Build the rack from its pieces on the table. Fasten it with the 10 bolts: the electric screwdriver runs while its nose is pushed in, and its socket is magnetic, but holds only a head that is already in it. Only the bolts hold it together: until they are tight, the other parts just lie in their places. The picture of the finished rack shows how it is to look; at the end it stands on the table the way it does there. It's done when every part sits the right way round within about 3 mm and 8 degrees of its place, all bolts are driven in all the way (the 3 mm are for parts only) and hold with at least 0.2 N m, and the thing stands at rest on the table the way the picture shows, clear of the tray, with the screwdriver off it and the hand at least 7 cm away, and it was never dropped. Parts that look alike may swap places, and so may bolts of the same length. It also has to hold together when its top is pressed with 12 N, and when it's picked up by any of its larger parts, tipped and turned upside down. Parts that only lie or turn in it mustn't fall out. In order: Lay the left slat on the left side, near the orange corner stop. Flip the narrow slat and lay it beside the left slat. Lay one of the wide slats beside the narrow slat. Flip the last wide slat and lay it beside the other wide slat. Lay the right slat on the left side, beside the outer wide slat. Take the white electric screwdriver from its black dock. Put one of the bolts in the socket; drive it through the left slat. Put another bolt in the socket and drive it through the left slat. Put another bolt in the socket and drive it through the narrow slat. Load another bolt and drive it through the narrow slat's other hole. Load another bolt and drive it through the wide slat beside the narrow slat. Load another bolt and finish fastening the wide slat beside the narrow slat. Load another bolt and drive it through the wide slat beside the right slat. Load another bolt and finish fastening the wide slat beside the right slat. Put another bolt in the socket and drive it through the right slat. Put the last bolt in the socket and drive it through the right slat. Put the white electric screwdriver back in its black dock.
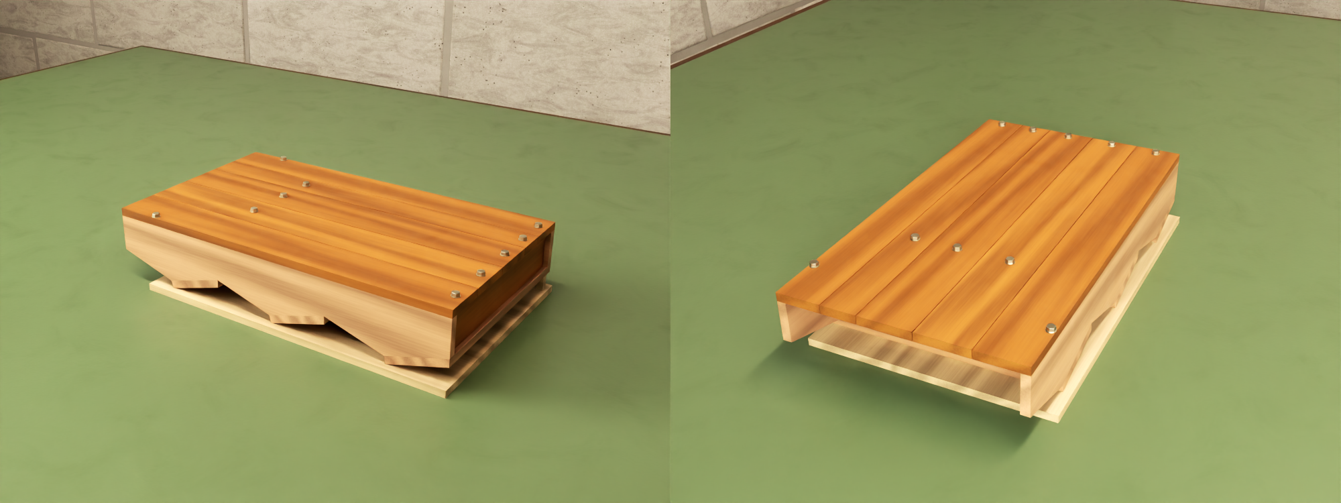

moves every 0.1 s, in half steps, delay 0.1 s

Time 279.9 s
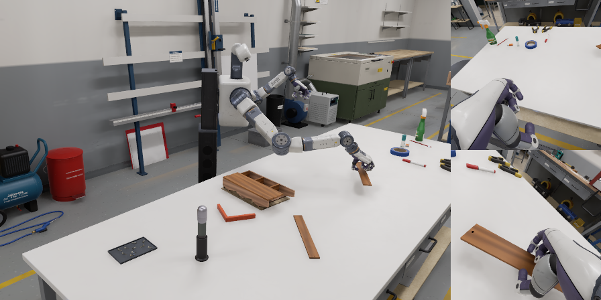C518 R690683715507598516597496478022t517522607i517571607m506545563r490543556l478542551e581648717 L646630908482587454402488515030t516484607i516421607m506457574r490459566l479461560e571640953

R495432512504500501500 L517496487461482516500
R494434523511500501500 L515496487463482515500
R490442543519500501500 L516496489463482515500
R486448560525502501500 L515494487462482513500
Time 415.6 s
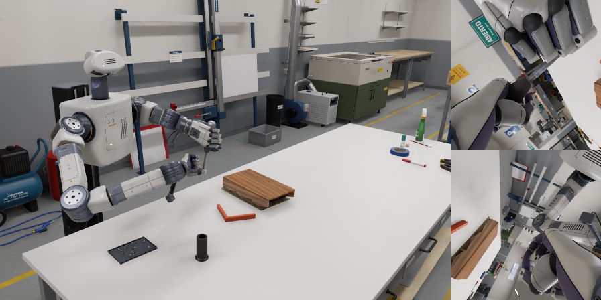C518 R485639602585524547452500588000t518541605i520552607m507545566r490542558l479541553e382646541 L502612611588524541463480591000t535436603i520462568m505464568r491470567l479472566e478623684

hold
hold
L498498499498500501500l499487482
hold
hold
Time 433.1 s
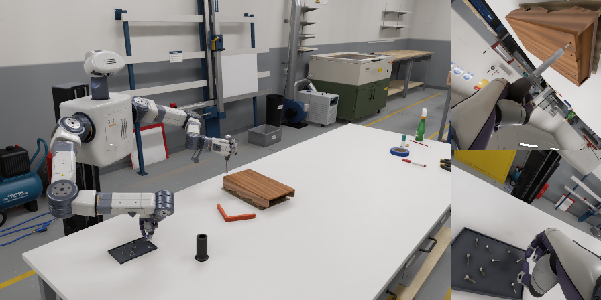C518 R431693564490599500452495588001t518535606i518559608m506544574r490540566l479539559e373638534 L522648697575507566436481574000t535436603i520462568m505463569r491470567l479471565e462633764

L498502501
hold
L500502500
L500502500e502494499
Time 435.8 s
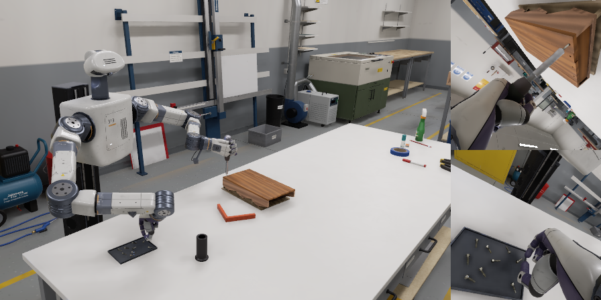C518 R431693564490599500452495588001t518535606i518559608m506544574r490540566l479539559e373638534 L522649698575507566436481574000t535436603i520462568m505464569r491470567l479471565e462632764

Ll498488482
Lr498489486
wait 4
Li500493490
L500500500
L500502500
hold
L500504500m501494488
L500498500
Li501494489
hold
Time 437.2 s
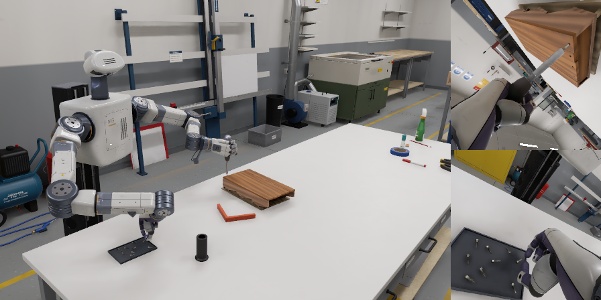C518 R431693564490600500452495588001t518535606i518559608m506544574r490540566l479539559e373638534 L522649698575507566436481574000t535436603i520462568m506464568r491470567l479471565e462632764

hold
hold
Lm500494488
hold
Lr499489485
hold
hold
Lm499494489
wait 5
L498500499
L498502499
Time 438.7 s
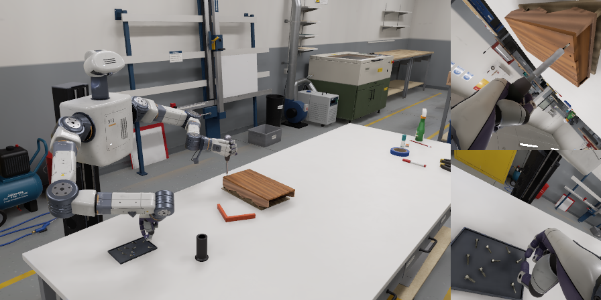C518 R431693564490599500452495588001t518535606i518559608m506544574r490540566l479539559e373638534 L522649698575507566436481574000t535436603i520462568m505464568r491470567l479471565e462632764

L498502501
L499502502m500494488r498489486
L497502503
L496502501
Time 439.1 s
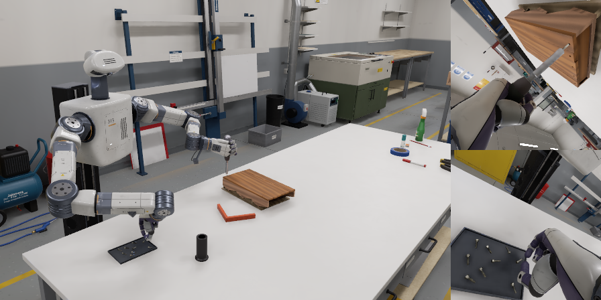C518 R431693564490600500452495588001t518535606i518559608m506544574r490540566l479539559e373638534 L522649698575507566436481574000t535436603i520462568m505464568r491470567l479471565e462632764

L496502499r499489486
L497502497l499488482
L498502494
L500502494
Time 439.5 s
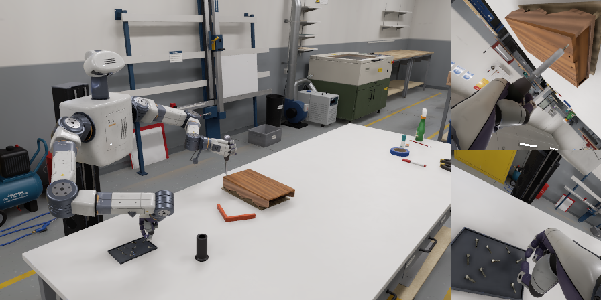C518 R431693564490600500452495588001t518535606i518559608m506544574r490540566l479539559e373638534 L521649698575507566436481574000t535436603i520462568m505464568r491470567l479471565e462632764

L505502496m501494489
L506500498
L505498503
hold
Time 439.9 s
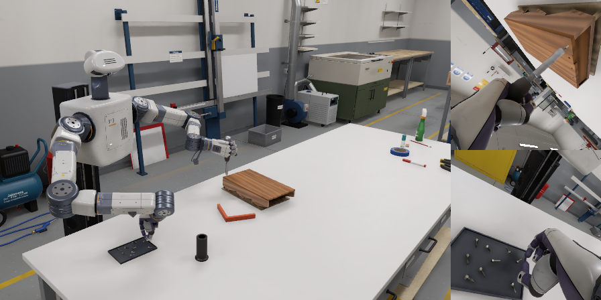C518 R431693564490599500452495588001t518535606i518559608m506544574r490540566l479539559e373638534 L522650697575507566436480574000t535436603i520462568m506464568r491470567l479471565e462633764

L499498504
L497498503m500494489
L496500499i501494488
hold
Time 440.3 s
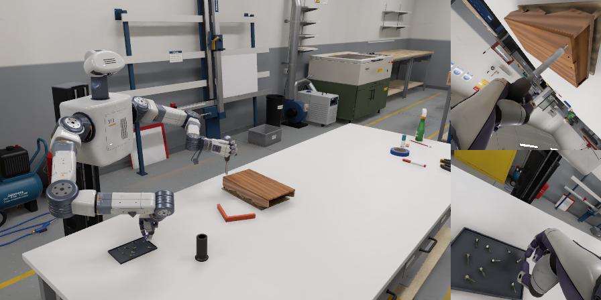C518 R431693564490599500452495588001t518535606i518559608m506544574r490540566l479539559e373638534 L522650698575507566436480574000t535436603i520462568m506464568r491470567l479471565e462632764

hold
Li500494489
Lm499494489
hold
Ll498488482
hold
hold
hold
hold
hold
Lm500494489
hold
Li501493490
hold
hold
hold
hold
Lr498489487
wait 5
Li500493490m501494489r498489486
hold
hold
Lr499489486
hold
hold
Lm500494488
hold
hold
Ll499488481
Lm499494489
hold
Li501494489
hold
hold
Lr498490485
hold
hold
Ll498488482
Lm500494488
Lr499489486
hold
hold
hold
Li500493490
L500500500
L500504500
L500506500m501494489
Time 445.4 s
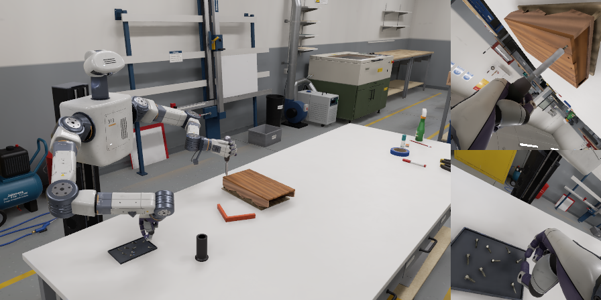C518 R431693564490599500452495588001t518535606i518559608m506544574r490540566l479539559e373638534 L522650697575507566436481574000t535436603i520462568m505464568r491470567l479471565e462633764

L500506500
L498504501
L497502503
L498500501l499488482
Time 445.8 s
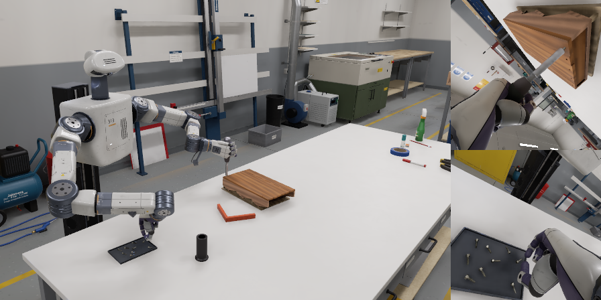C518 R431693564490600500452495588001t518535606i518559608m506544574r490540566l479539559e373638534 L522651698575507566436481574000t535436603i520462568m506464568r491470567l479471565e461633764

L499500498
L501500496i501494490m500494488
L503500495
L504500499
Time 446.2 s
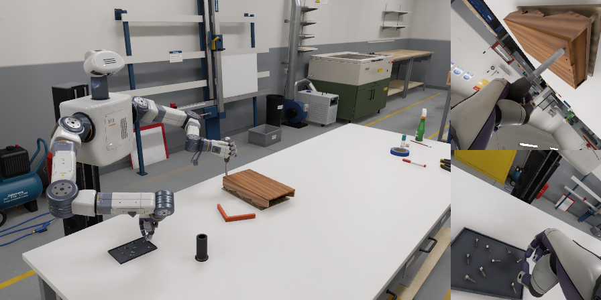C518 R431693564490600500452495588001t518535606i518559608m506544574r490540566l479539559e373638534 L522651698575507566436481574000t535436603i520462568m506464568r491470567l479471565e462633764

L503500503
L501500504m499494489
L496500501l498488482
L498504499
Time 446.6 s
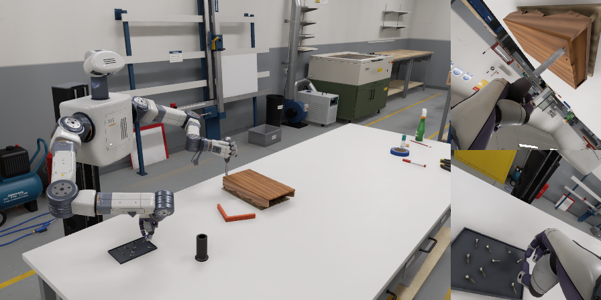C518 R431693564490600500452495588001t518535606i518559608m506544574r490540566l479539559e373638534 L522651698575507566436480575000t535436603i520462568m506464568r491470567l479471565e461633764

L498508499
L500512500502500499500
L500514500
L500514500502500499500
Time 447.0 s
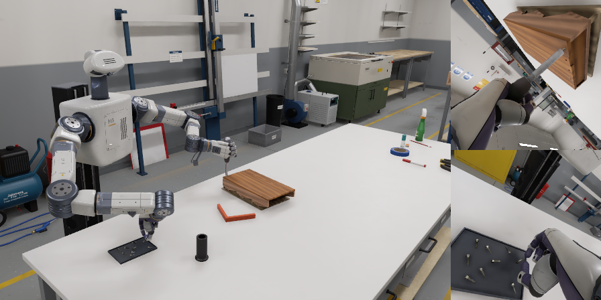C518 R431693564490600500452495588001t518535606i518559608m506544574r490540566l479539559e373638534 L522652698575506566436481574000t535436603i520462568m505464568r491470567l479471565e461633764

hold
Lm500494488
hold
Ll499488482
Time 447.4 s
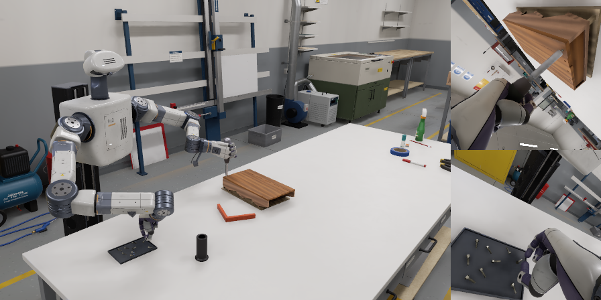C518 R431693564490600500452495588001t518535606i518559608m506544574r490540566l479539559e373638534 L522652698575507566436481575000t535436603i520462568m505464568r491470567l479471565e461633764

hold
hold
L500510500m501494488
hold
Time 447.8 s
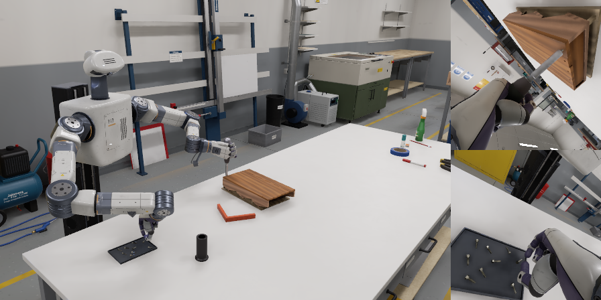C518 R431693564490600500452495588001t518535606i518559608m506544574r490540566l479539559e373638534 L522652698575507566436481575000t535436603i520462568m505464568r491470567l479471565e461633764

L502510499
hold
hold
hold
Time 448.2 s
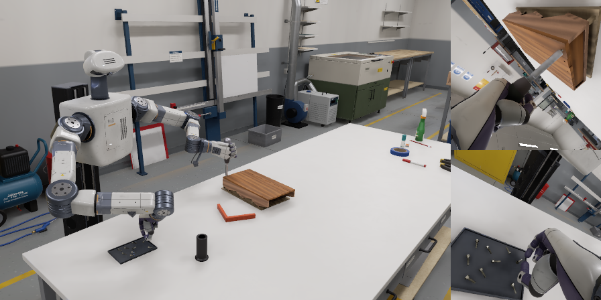C518 R431693564490600500452495588001t518535606i518559608m506544574r490540566l479539559e373638534 L522652698575507566436481575000t535436603i520462568m506464568r491470567l479471565e461634764

L500510500
Lm500494489l498488482
hold
hold
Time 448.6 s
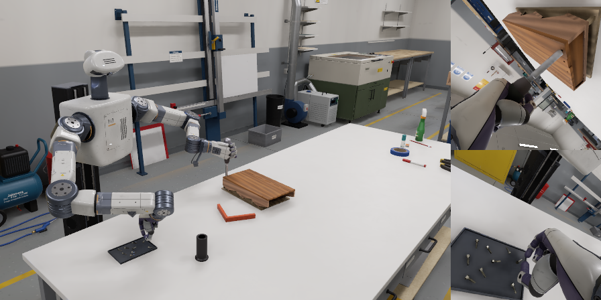C518 R431693564490600500452495588001t518535606i518559608m506544574r490540566l479539559e373638534 L522652698575507566436481575000t535436603i520462568m506464568r491470567l479471565e461634764

hold
hold
hold
hold
